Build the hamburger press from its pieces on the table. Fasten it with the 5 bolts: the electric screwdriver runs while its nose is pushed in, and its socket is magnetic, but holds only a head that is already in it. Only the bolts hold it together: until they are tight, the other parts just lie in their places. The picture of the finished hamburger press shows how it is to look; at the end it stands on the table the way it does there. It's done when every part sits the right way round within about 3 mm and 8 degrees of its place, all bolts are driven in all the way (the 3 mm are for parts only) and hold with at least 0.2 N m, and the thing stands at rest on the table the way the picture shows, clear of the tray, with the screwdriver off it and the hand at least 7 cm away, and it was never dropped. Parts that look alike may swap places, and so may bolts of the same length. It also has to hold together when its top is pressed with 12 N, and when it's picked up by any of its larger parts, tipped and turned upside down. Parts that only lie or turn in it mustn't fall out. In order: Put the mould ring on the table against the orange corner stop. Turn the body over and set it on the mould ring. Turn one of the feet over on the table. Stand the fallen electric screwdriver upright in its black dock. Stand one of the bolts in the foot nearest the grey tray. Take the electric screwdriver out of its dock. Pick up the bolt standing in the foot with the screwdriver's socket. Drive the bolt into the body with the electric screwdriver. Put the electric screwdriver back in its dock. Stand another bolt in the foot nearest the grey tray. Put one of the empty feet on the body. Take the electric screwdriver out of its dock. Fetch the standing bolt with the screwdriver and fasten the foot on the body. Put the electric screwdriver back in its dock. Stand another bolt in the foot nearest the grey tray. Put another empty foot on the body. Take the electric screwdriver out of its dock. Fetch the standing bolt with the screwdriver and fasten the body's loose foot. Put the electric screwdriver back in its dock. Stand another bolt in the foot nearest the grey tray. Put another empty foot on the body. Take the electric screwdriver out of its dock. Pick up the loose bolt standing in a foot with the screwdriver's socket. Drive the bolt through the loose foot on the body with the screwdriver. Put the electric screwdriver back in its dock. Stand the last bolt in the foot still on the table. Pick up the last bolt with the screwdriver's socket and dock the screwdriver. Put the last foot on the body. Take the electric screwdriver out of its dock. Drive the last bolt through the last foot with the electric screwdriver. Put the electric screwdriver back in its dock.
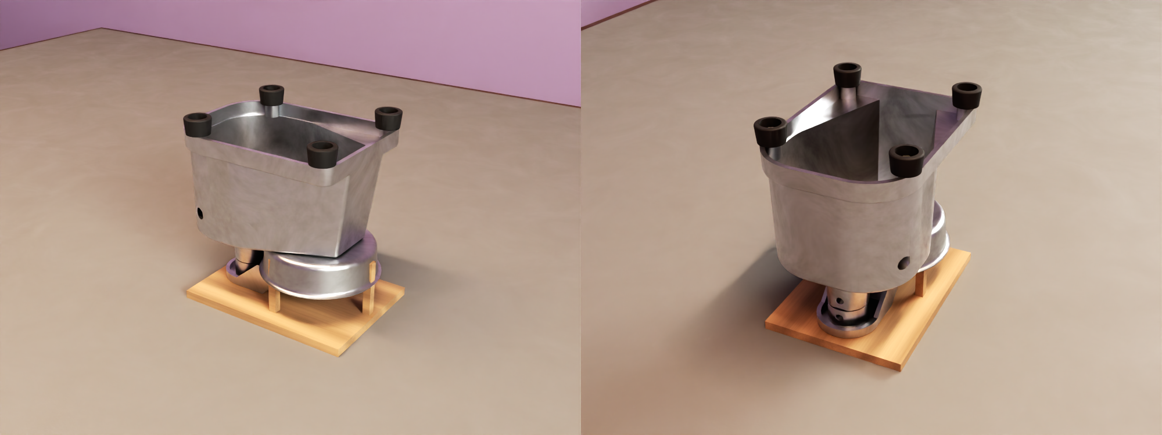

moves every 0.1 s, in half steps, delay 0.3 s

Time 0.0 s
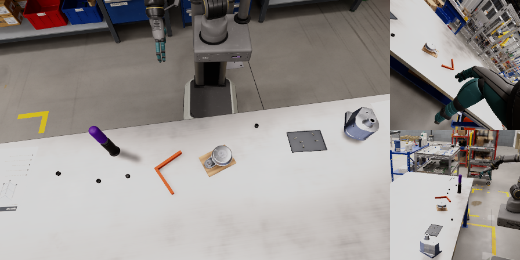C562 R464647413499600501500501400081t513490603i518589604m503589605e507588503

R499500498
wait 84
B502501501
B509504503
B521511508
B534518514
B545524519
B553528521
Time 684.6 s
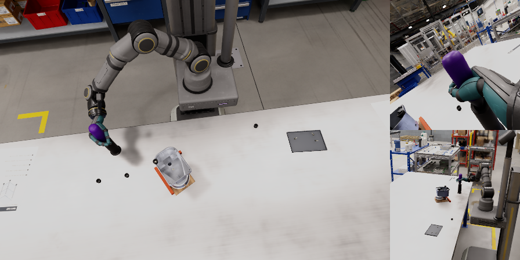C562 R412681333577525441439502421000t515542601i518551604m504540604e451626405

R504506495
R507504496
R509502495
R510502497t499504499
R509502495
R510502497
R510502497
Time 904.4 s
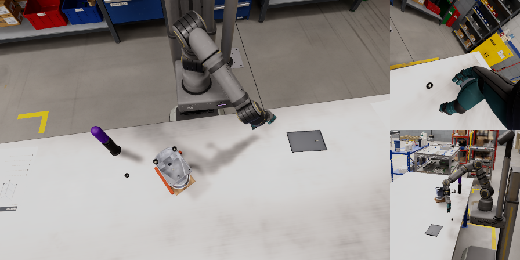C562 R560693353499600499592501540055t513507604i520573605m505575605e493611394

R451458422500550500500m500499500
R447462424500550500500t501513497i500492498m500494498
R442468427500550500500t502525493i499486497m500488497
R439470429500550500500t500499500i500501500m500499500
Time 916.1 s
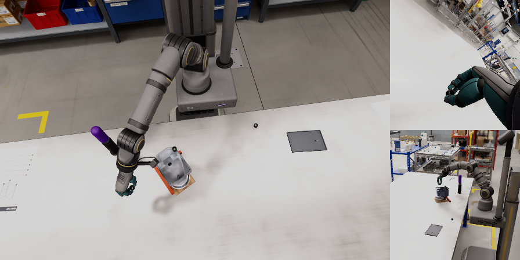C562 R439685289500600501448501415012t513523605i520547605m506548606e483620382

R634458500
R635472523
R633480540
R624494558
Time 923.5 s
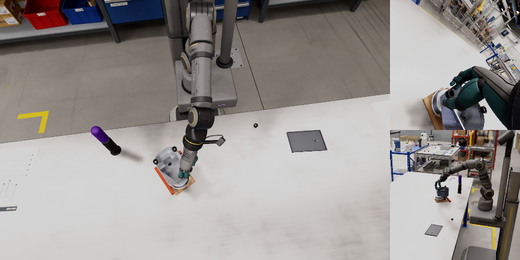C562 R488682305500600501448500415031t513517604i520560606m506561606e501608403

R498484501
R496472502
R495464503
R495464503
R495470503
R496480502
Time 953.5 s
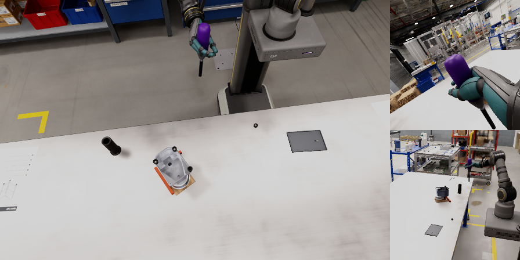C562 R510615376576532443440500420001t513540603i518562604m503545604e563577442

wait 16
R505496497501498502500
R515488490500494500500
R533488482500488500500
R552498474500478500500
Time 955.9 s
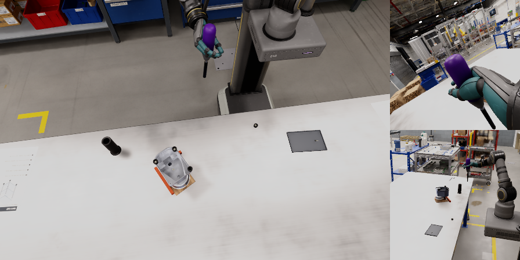C562 R516615373580532449446500416001t513540603i518562604m503545604e564577442

R577544486499462498500
R575544487499462498500
R572546491500462500500
R568546491500464500500
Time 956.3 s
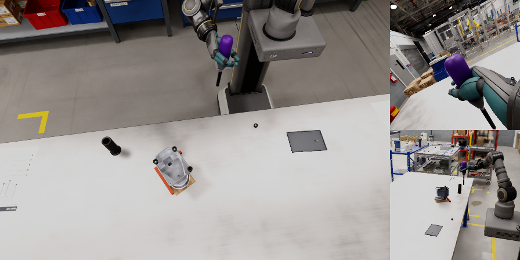C562 R528620370588531465463500407001t513540603i518562604m503545604e564578439

R567548493502464499500
R565548494502464499500
R563548498500462500500
R561550499500462500500
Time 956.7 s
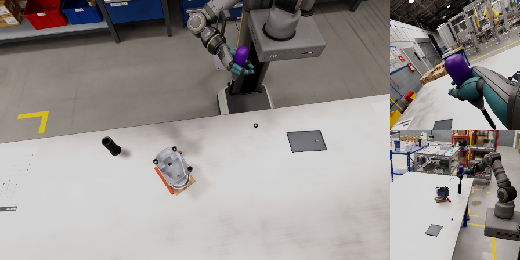C562 R540628369594530483483500402001t513540603i518562604m503545604e563581435

R560552502500462500500
R556554502500464500500
R552554504499464498500
R548556504500464500500
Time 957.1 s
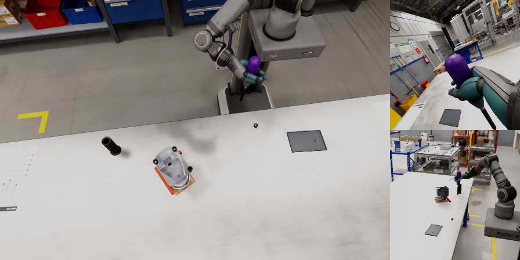C562 R550636369596529503503500400001t513540603i518562604m503545604e562585430

R545556503502462499500
R541556505502464499500e485542472
R540558506502462499500e479544477
R538562507500464500500
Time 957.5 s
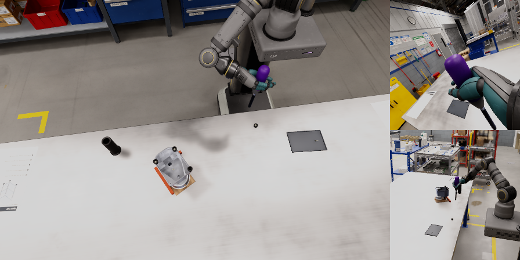C562 R559645370593528522523500403001t513540603i518562604m503545604e561590425

R534568504500464500500e479556475
R533574503500464500500e479566475
R530578497500466500500
R528582489500470500500
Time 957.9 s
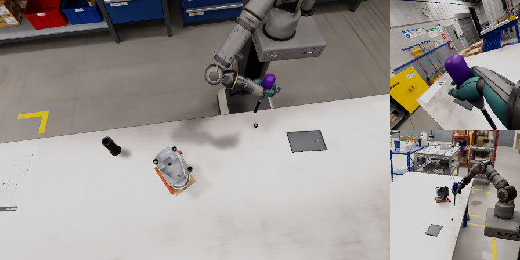C562 R565655372587527541543501409001t513540603i518562604m503545604e558597421

R523580483498478501500
R516572484
R509554488
R504532495
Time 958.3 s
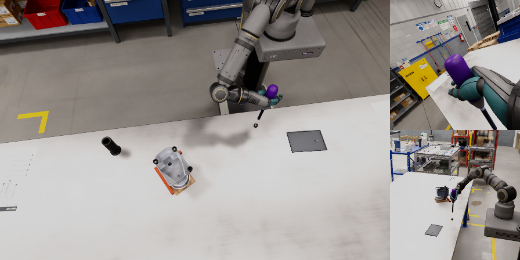C562 R569667371578526557558501419001t513540603i518562604m503545604e556609416

hold
hold
hold
hold
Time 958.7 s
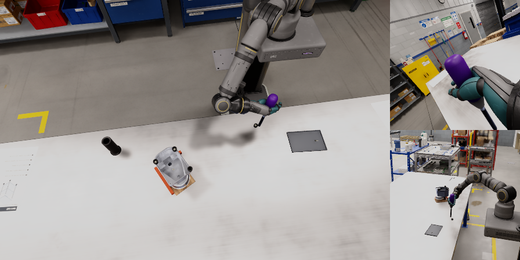C562 R571676370576526560562501421001t513540603i518562604m503545604e555618413

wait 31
R496498500499500498500
R492500502501500497500
R487502505
R485504506504500498500
R485504506504500498500
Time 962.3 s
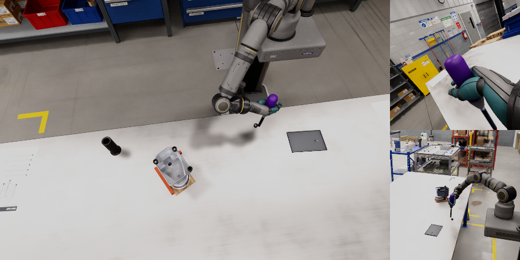C562 R571676370576526559561500421001t513540603i518562604m503545604e555619413

R487504505504500498500
R491504505e486512508
R495504503
hold
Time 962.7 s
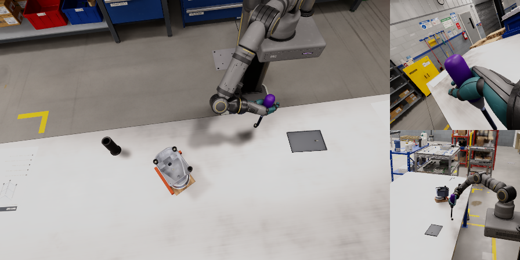C562 R569677370577524560561501421001t513540603i518562604m503545604e554621413

hold
hold
hold
hold
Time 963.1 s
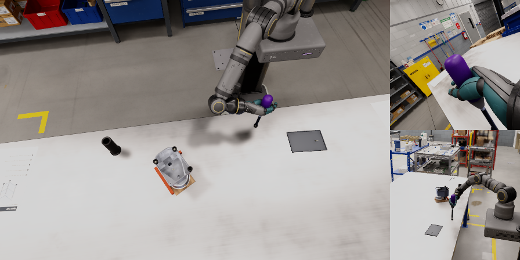C562 R568678371577523560561501421001t513540603i518562604m503545604e552622414

hold
hold
hold
hold
hold
R499498503
R500498504
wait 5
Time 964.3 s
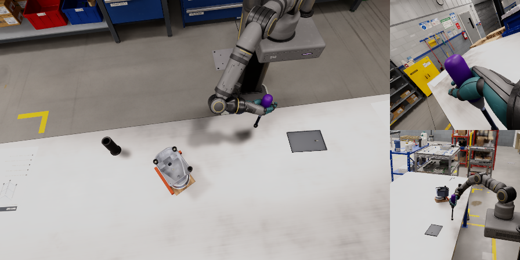C562 R568678372577523560561501421001t513540603i518562604m503545604e552622414

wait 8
R500500500
R500502500
hold
R500502500
R500502500
R500504500
hold
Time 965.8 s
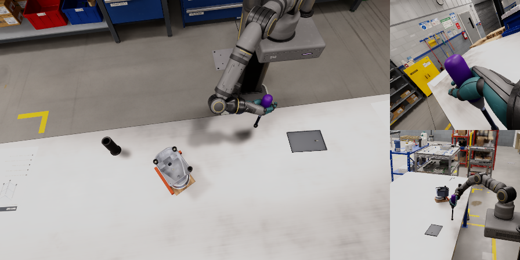C562 R568678372577523560561501421001t513540603i518562604m503545604e552622414

R500502500
R500502500
hold
R500498500
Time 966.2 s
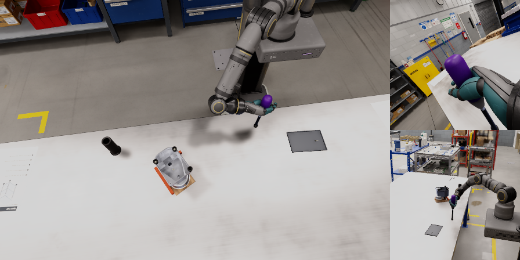C562 R568679372577523560561501421001t513540603i518562604m503545604e552623414

hold
hold
hold
hold
hold
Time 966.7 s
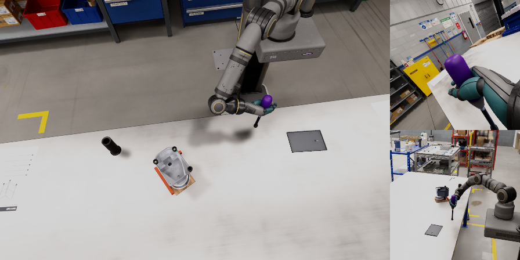C562 R568679372577523560561501421001t513540603i518562604m503545604e552623414

hold
hold
hold
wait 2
R499500498500504500500
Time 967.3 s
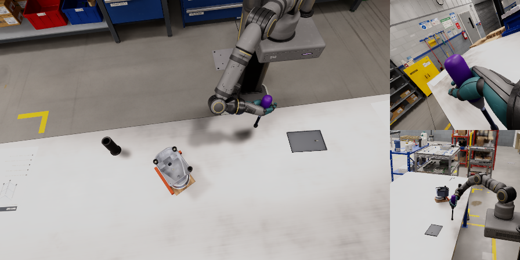C562 R568679372577523560561501421001t513540603i518562604m503545604e552623414

R502500495500518500500
R503500494500532500500
R505498493500542500500
R507498492500546500500
R506498490500546500500
R506500490498548501500
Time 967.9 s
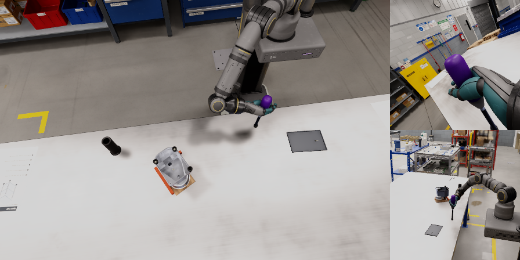C562 R568679371581523554556501417001t513540603i518562604m503545604e551621415

R504500491498548501500
R504500491498548501500
R504498491500548500500
R503498489500546500500
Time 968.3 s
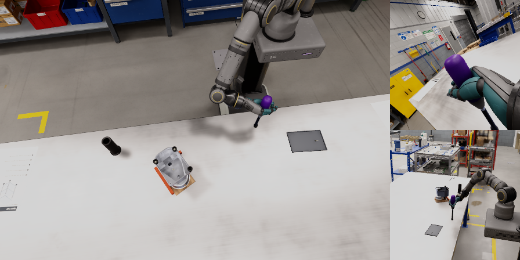C562 R569679369592522533533501406001t513540603i518562604m503544604e550613419

R503500489500548500500
R501500490501546502500
R501500490501548502500
R499500489501548502500
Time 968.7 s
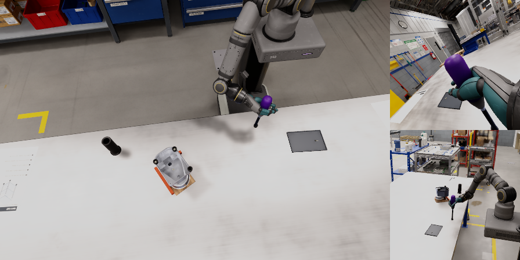C562 R570680367597522507507500400001t513540603i518562604m503544604e549606423

R501500488500548500500
R499500489500548500500
R499500489500546500500
R499500489500546500500
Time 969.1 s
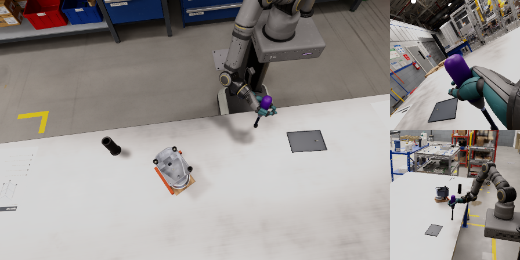C562 R570680364596523482481501402001t513540603i518562604m503544604e549601427

R496500488500546500500
R497500490500544500500
hold
R500500496501516502500
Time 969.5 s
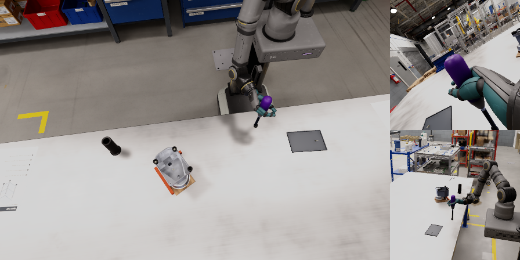C562 R570680362588522458457500410001t513540603i518562604m503544604e550598429

hold
hold
hold
Re474508523
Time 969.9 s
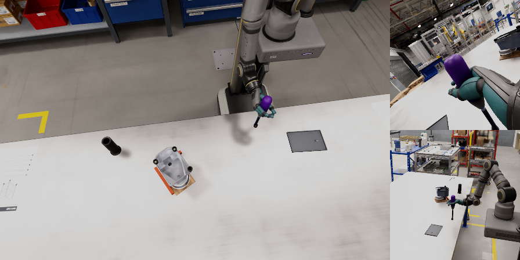C562 R569680360578522442441500420001t513540603i518562604m503544604e550597430

hold
hold
R502498504
R509498504
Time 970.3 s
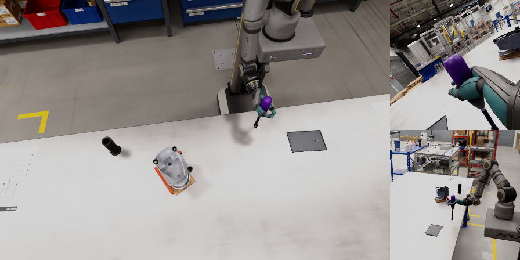C562 R569680360578523442440500420001t513540603i518562604m503544604e550597430

R512496505
R512496505
hold
R504498503500500500500
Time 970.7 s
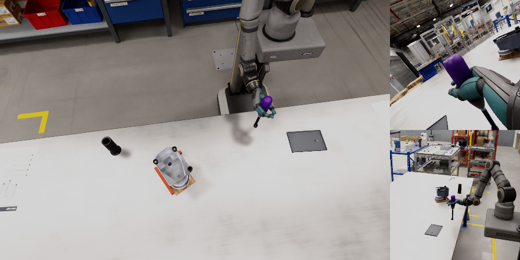C562 R569680360578523442440500420001t513540603i518562604m503544604e547597433

R497498499
R491498496
R490496494
hold
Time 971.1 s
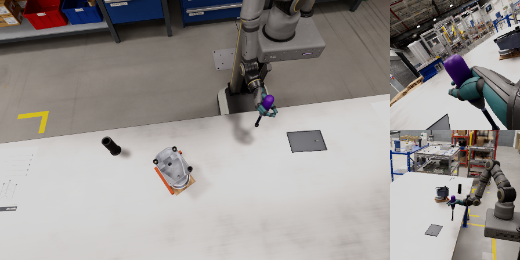C562 R571679361578523442440500420001t513540603i518562604m503544604e548597433

R496498497
R500502500
R500504500
R500504500
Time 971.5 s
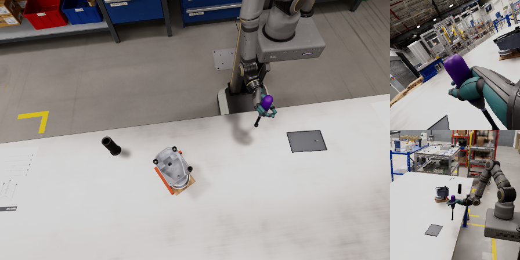C562 R570679360578522442440500420001t513540603i518562604m503544604e548597433

R500500500
R500494500
R500488500
R500484500
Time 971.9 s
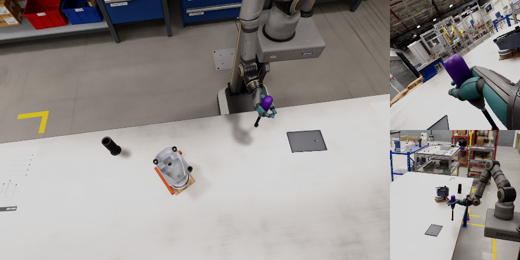C562 R570680360578522442440500420001t513540603i518562604m503544604e547597433

R501480497
R501480493
R500480487
R498484483
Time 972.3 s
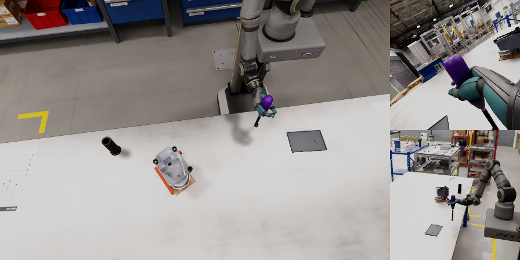C562 R570679360578523442440500420001t513540603i518562604m503544604e548596433

R498488483
R498492483
hold
R499496494
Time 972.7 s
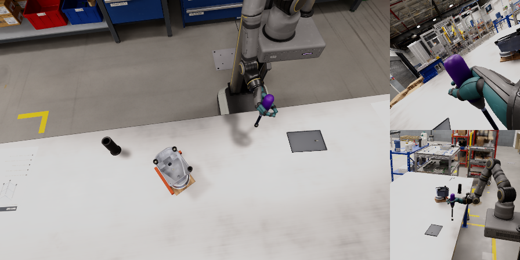C562 R570676359578523442440500420001t513540603i518562604m503544604e549594434

hold
hold
hold
hold
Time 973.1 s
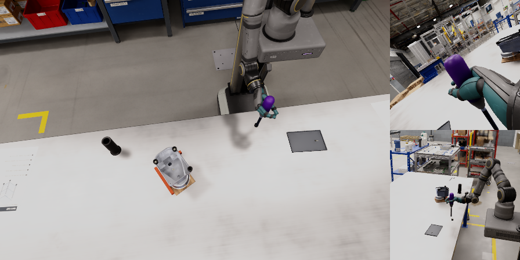C562 R569675357578522442440500420001t513540603i518562604m503544604e550594433

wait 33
R500500500
R500502504
R503504510500500500500
R504506516
R506508519497500499500
R504510520
R505510518497500499500
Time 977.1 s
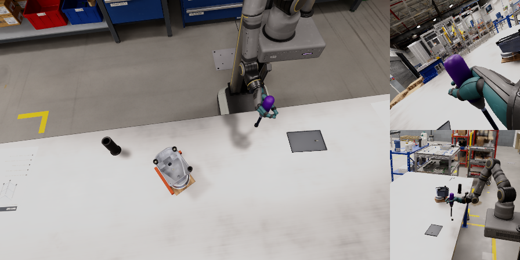C562 R569675357578522442440500420001t513540603i518562604m503544604e550594433

R502510512
R501508506
R499504503500500500500
hold
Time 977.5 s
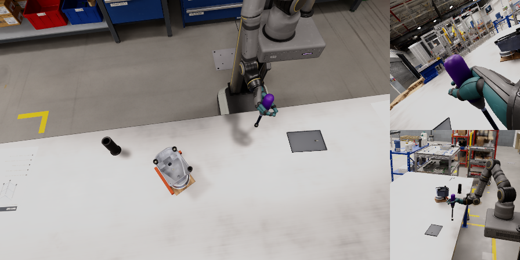C562 R570677360578521441440500420001t513540603i518562604m503544604e548596433

hold
hold
hold
hold
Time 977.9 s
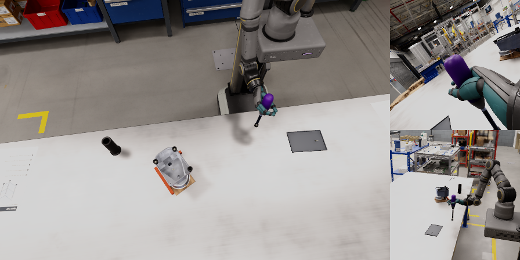C562 R570678361578520441440500420001t513540603i518562604m503544604e548597433

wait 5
R501498497
hold
R501500497
hold
R499502498
R499502498
R501504497
R502504499
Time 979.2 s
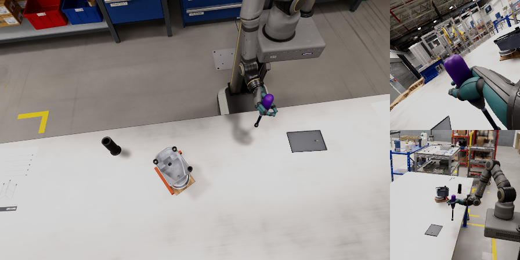C562 R570678361578520441440500420001t513540603i518562604m503544604e548597433

hold
R500502500
R498504501
hold
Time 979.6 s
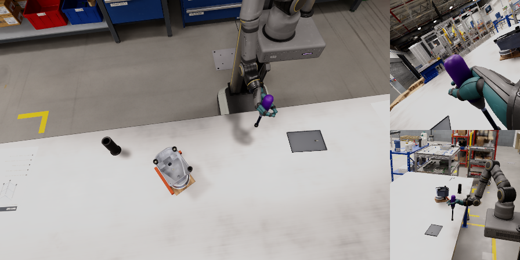C562 R570679360578520441440500420001t513540603i518562604m503544604e547598433

hold
R500500500
hold
hold
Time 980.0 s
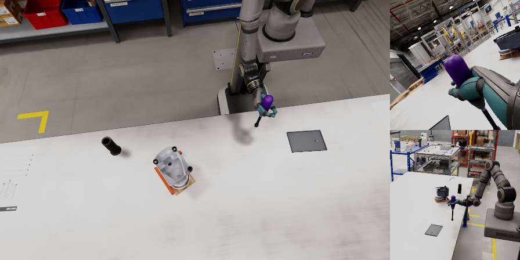C562 R570680361578520441440500420001t513540603i518562604m503544604e547598432

hold
hold
hold
hold
hold
